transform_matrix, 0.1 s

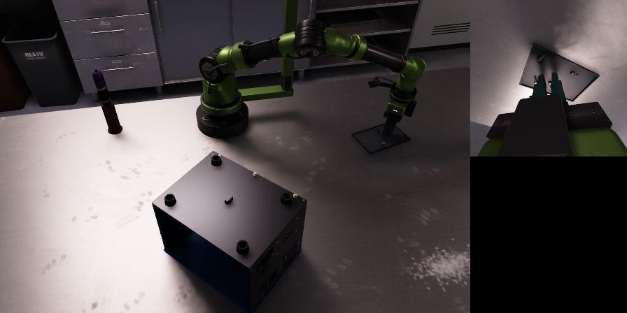R 159 494 785, -4 -5 -100, 78 -62 0, 14. Camera 1039 -63 1587, -72 7 -69, 13 99 -4
matrix: 0.619 0.784 -0.040 0.159 0.783 -0.621 -0.049 0.494 -0.063 -0.001 -0.998 0.785; gripper: 0.014

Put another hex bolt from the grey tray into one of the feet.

matrix: 0.620 0.784 -0.041 0.158 0.782 -0.621 -0.050 0.492 -0.065 -0.001 -0.998 0.780
